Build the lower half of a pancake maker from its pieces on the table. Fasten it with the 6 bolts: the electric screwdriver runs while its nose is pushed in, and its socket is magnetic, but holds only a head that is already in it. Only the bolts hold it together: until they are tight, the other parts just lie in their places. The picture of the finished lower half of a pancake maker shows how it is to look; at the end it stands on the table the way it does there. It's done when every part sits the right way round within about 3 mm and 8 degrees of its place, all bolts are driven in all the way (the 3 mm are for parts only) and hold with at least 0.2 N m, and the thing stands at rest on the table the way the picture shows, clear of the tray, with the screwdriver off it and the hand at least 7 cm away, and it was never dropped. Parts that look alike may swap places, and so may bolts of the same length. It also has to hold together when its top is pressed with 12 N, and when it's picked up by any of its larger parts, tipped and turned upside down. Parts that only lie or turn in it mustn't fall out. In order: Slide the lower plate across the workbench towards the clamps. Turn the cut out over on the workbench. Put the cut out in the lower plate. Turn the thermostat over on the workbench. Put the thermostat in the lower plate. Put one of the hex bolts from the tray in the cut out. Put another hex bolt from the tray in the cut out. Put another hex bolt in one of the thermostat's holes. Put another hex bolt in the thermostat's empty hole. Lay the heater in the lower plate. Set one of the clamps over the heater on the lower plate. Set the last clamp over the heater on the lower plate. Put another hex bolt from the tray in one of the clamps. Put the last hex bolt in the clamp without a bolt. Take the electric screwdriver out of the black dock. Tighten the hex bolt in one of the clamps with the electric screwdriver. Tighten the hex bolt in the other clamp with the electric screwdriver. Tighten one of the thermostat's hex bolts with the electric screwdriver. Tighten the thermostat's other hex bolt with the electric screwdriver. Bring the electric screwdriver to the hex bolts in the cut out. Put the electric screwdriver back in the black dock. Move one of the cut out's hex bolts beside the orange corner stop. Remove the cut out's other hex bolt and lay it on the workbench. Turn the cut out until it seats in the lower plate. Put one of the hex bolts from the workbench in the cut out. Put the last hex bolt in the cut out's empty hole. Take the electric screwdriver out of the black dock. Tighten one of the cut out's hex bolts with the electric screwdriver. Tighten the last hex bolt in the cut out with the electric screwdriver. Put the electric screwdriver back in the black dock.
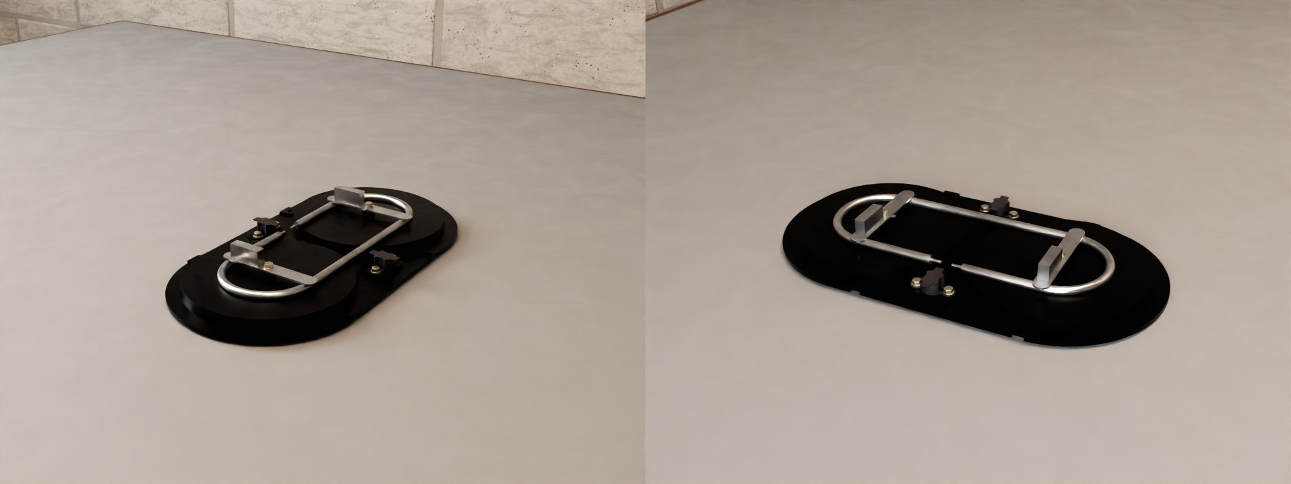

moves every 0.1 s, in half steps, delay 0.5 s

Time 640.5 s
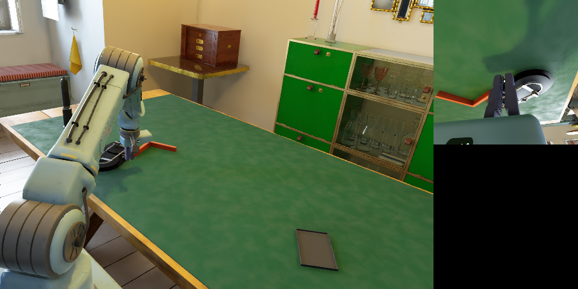C524 R430643524492599509425500434006e446549452

R448502530503466506500
R459510526503470506500
R470524519502480504500
R481530512500488504500
R491526505
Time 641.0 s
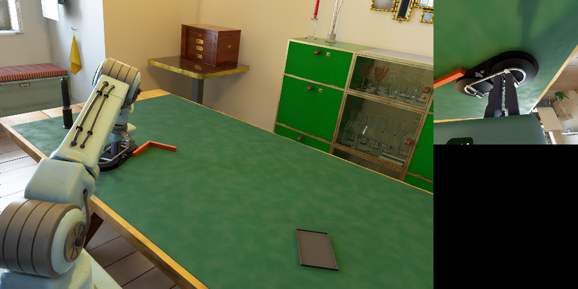C524 R415643532483598509451500413006e442560457

R500516502
hold
R500502500
hold
hold
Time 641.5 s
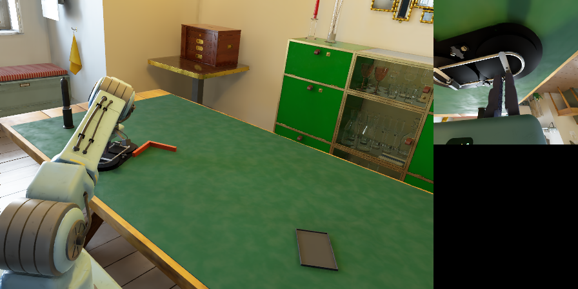C524 R406648538477597507470499405006e438570460

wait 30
R500498500
R500496500
R500496500498498500500
R500498500496498502500
R500500500490498503500
R500502500483496504500
